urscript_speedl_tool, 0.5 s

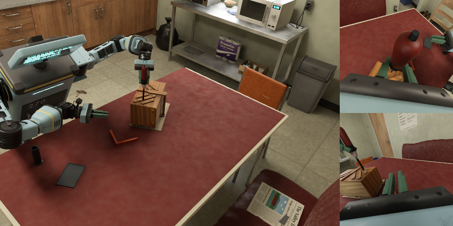R -254 934 1224, 99 10 8, 8 0 -100, 11. L -75 850 1453, 5 67 -74, -100 0 -7, 33. Base. Camera 1174, 5 59 81, 100 -8 0

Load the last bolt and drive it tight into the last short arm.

speedl(in_tool([0.000, 0.000, 0.000, 0.00, 0.00, 0.00]), a=5) # right
rq_move(230) # right
speedl(in_tool([0.001, 0.004, 0.001, 0.00, 0.00, 0.00]), a=5) # left
rq_move(203) # left
set_base([0.000, 0.000, 0.000])
